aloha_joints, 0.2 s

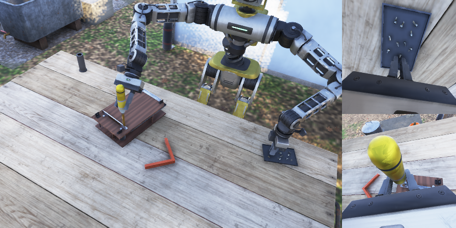R joints 95 52 -108 84 58 -35 49, 657 -303 208, 76 6 -64, 9 -100 0, 34. L joints 58 63 -81 97 -107 73 140, 415 331 23, 0 0 -100, 97 24 0, 7. Torso joints 406. Base. Camera 1273 182 921, -66 -28 -70, -44 90 6
[1.018, 1.094, -1.415, 1.697, -1.862, 1.271, 2.435, 0.07, 1.653, 0.905, -1.888, 1.465, 1.016, -0.605, 0.850, 0.30, 0.406, 0.000, 0.000, 0.000]

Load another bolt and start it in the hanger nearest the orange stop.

[1.012, 1.085, -1.417, 1.685, -1.866, 1.263, 2.434, 0.08, 1.640, 0.899, -1.890, 1.452, 1.014, -0.594, 0.849, 0.22, 0.406, 0.000, 0.000, 0.000]
